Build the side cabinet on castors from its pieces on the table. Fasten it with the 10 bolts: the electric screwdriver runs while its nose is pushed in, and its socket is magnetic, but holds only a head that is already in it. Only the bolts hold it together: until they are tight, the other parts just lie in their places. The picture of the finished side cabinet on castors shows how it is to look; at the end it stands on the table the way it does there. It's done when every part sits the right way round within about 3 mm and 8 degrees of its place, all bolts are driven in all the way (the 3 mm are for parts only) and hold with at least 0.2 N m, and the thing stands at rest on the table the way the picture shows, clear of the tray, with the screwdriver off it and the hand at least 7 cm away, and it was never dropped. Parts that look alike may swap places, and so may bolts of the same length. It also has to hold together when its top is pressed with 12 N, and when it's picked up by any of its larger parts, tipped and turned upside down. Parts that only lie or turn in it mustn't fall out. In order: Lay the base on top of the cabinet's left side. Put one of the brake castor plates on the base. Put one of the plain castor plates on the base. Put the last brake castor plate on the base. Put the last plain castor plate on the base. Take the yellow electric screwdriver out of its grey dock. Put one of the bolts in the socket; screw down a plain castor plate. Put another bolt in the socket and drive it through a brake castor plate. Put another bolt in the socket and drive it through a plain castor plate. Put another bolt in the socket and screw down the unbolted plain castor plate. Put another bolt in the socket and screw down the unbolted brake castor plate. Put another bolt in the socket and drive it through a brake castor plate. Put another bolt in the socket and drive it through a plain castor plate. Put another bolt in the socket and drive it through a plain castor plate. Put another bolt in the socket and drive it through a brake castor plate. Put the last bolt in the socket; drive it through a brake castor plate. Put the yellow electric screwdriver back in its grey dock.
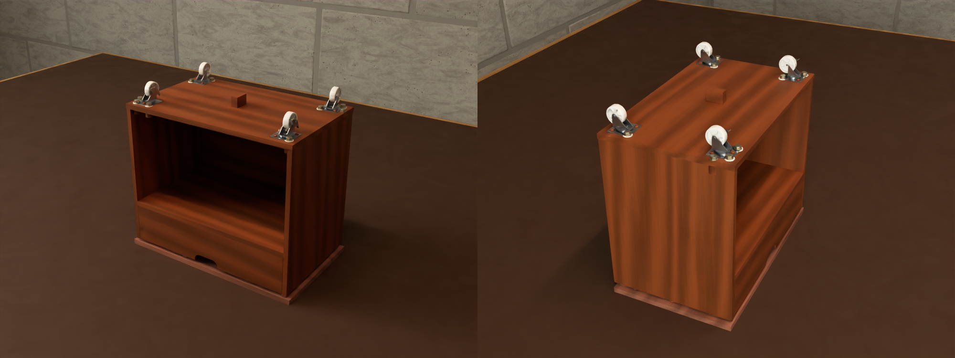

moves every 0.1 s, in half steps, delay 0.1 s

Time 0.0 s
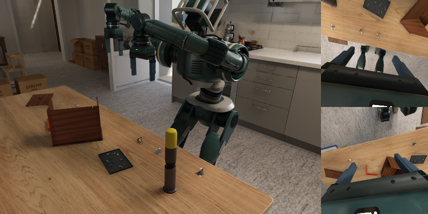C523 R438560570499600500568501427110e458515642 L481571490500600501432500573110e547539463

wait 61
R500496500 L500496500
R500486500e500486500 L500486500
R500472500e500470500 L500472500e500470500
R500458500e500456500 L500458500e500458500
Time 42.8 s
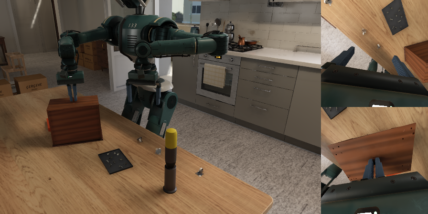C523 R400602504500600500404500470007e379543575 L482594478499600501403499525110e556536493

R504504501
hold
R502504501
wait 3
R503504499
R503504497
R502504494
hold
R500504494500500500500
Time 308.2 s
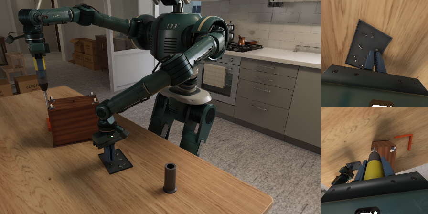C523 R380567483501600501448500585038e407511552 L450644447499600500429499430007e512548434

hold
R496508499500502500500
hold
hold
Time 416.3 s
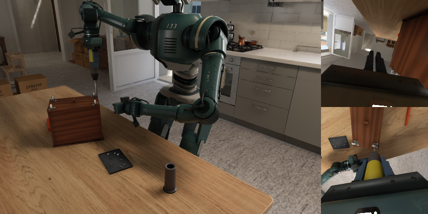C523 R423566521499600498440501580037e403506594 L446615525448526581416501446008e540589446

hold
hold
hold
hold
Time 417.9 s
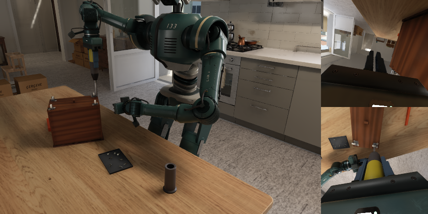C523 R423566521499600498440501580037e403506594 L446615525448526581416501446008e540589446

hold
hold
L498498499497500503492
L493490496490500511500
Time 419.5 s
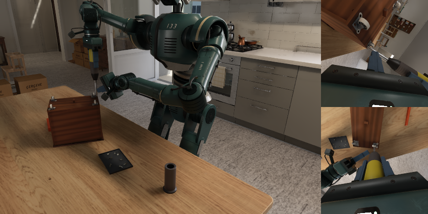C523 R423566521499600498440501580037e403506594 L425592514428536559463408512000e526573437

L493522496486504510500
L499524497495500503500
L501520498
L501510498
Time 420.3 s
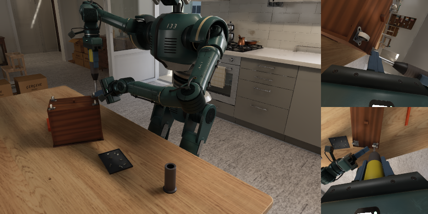C523 R423566521499600498440501580037e403506594 L424597513426537557471407522000e525574438

L499504497
L499508497
L499510497
L498512499
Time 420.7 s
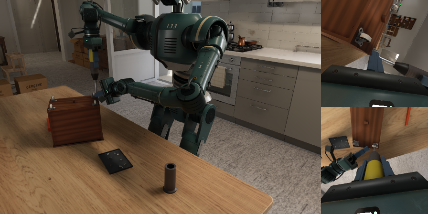C523 R423566521499600498440501580037e403506594 L424598513426537557470407522000e525574438

L498512499
L499510497
L501508498
L501506498
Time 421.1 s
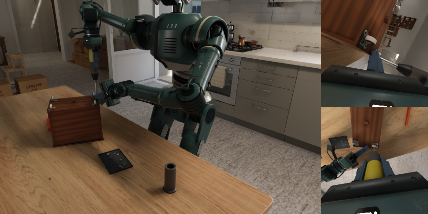C523 R423566521499600498440501580037e403506594 L423600513426537557471407522000e525574438

L503506499
R500498500 L501500498
hold
hold
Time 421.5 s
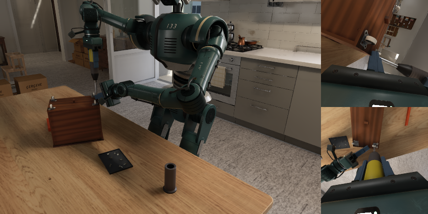C523 R423566521499600498440501580037e403506594 L423600513426537557471407522000e526574438

hold
hold
hold
L500502500
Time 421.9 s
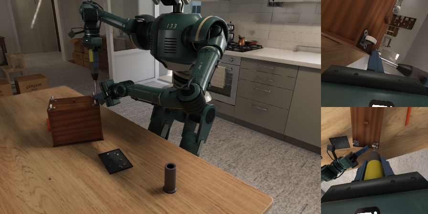C523 R423566521499600497440501580037e403506594 L423600512426537557470407522000e525574438

L500506500
L500510500
L500512500
hold
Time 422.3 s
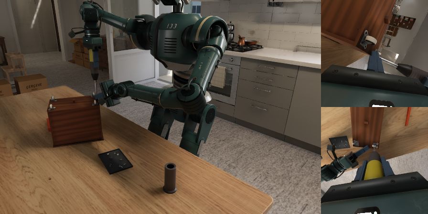C523 R423566521499600497440501580037e403506595 L423600513426536557471407522000e526574438

R499498497 L501514498
hold
hold
L501516498
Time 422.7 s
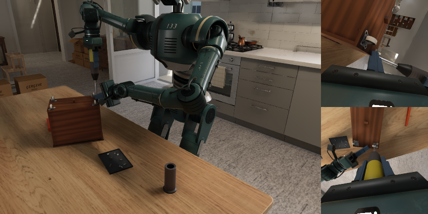C523 R423566521498600497440501580037e403506594 L423600513426535557472406521000e526574438

hold
hold
hold
hold
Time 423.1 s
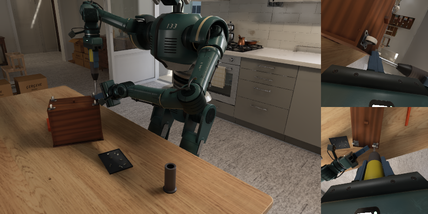C523 R423566521498600497440501580037e403506594 L423600513426535557472406521000e526574438

Le507518511
hold
hold
hold
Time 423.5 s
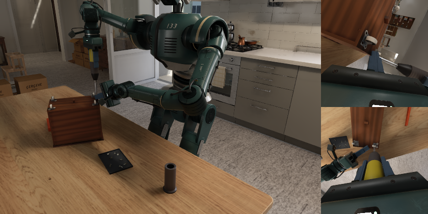C523 R423566521498600497440501580037e403506594 L423600513426535557472406521000e527576439

hold
hold
hold
hold
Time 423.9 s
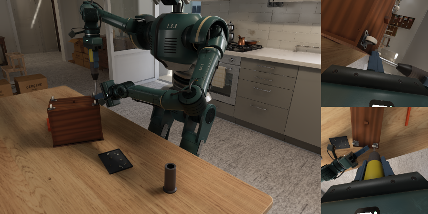C523 R423566521498600497440501580037e403506594 L423600513426535557472406521000e527576439

hold
hold
hold
hold
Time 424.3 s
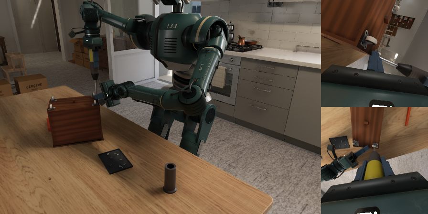C523 R423566521498600497440501580037e403506594 L423600513426535557472406521000e527576439

hold
hold
hold
hold
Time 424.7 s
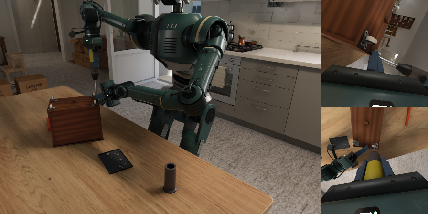C523 R423566521498600497440501580037e403506594 L423600513426535557472406521000e527576439

hold
hold
hold
hold
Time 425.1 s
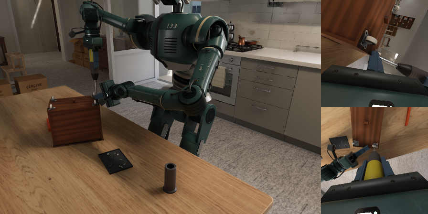C523 R423566521498600497440501580037e403506594 L423600513426535557472406521000e527576439

hold
hold
hold
hold
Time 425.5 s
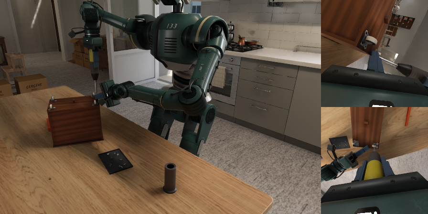C523 R423566521498600497440501580037e403506594 L423600513426535557472406521000e527576439

hold
hold
hold
hold
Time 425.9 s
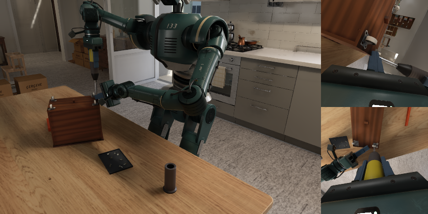C523 R423566521498600497440501580037e403506594 L423600513426535557472406521000e527576439

hold
hold
hold
hold
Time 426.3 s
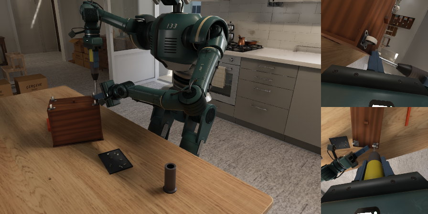C523 R423566521498600497440501580037e403506594 L423600513426535557472406521000e527576439

hold
hold
R497498497503502497500
R497498495503504497500
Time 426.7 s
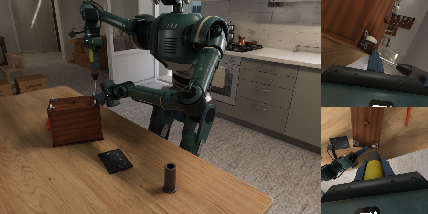C523 R423566521498600497440501580037e403506594 L423600513426535557472406521000e527576439

hold
R497496497503500497500
R497494497503498497500
hold
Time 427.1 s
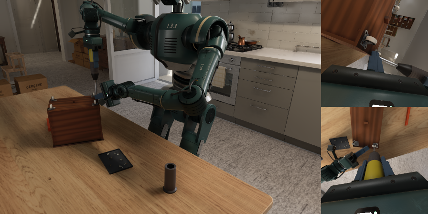C523 R423566521498600497440501580037e403506594 L423600512426535557472406521000e527576439

R497494497
hold
R497492497 L502516501
hold
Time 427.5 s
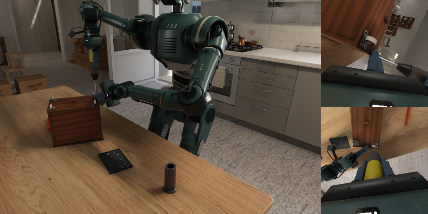C523 R423566521498600498440501580037e403506594 L423600512426535557472406521000e527576439

hold
hold
hold
hold
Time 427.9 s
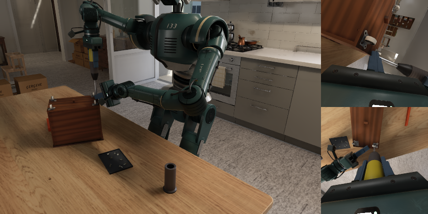C523 R423566520499600498440501580037e403506594 L423600512425535557472406521000e527576439

hold
hold
hold
hold
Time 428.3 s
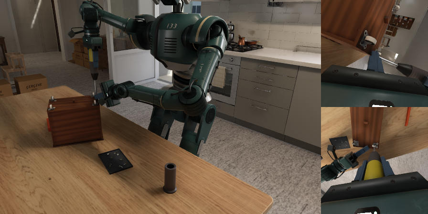C523 R423566520499600498440501580037e403506594 L423600512425535557472406521000e527576439

hold
hold
hold
hold
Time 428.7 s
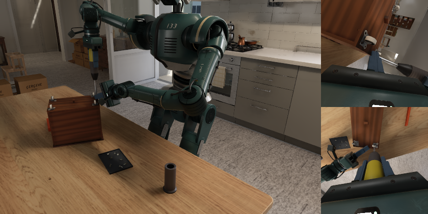C523 R423566520499600497440501580037e403506594 L423600512425535557472406521000e527576439

hold
hold
hold
L501516503
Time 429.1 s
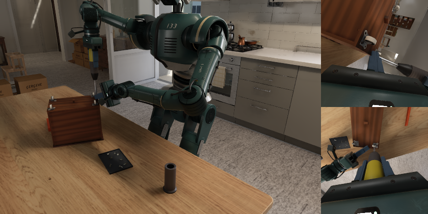C523 R423566520499600497440501580037e403506594 L423600512425535557472406521000e527576439

hold
hold
hold
hold
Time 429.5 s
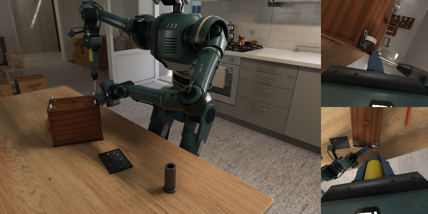C523 R423566520499600497440501580037e403506594 L423600512425535557472406521000e527576439

hold
hold
hold
hold
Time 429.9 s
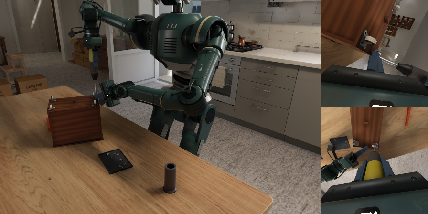C523 R423566520498600497440501580037e403506594 L423600512425535557472406521000e527576439

hold
hold
hold
hold
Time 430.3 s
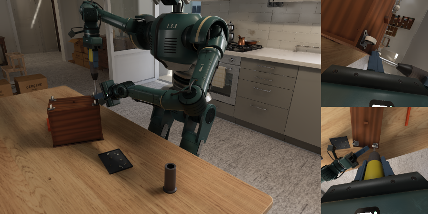C523 R423566520498600497440501580037e403506594 L423600512425535557472406521000e527576439

hold
hold
hold
hold
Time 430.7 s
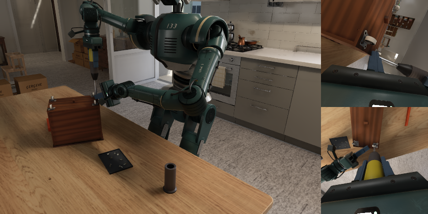C523 R423566520498600497440501580037e403506594 L423600512425535557472406521000e527576439

hold
hold
hold
hold
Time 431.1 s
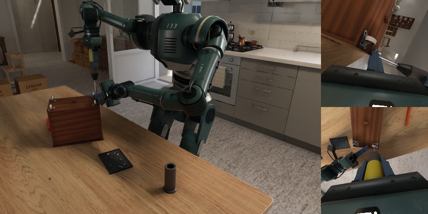C523 R423566520498600497440501580037e403506594 L423600512425535557472406521000e527576439

hold
hold
hold
R498496499
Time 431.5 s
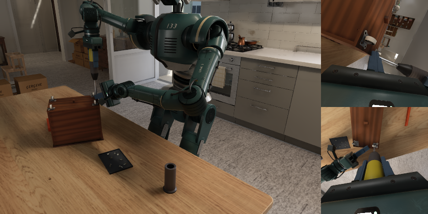C523 R423566520498600497440501580037e403506594 L423600512425535557472406521000e527576439

hold
R500498500
R500500500
hold
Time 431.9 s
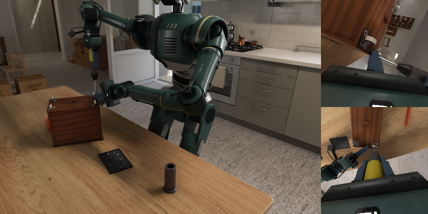C523 R423566521498600497440501580037e403506594 L423600512425535557472406521000e527576439

R500502500
hold
hold
hold
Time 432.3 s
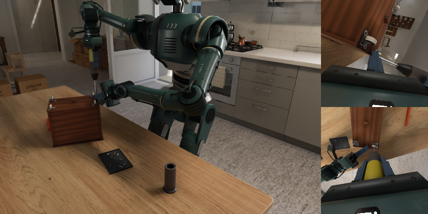C523 R423566521498600497440501580037e403506595 L423600513425535557472406521000e527577439

hold
hold
hold
hold
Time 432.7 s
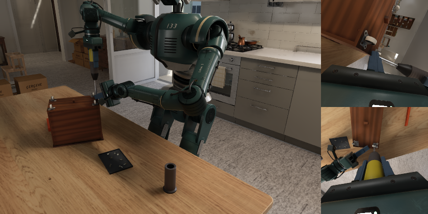C523 R423566521498600497440501580037e403506595 L423600513425535557472406521000e527577439

hold
hold
hold
hold
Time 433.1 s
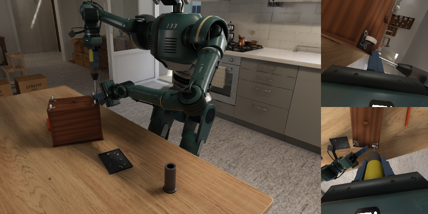C523 R423566521498600497440501580037e403506595 L423600513425535557472406521000e527577439

hold
R499502497
hold
hold
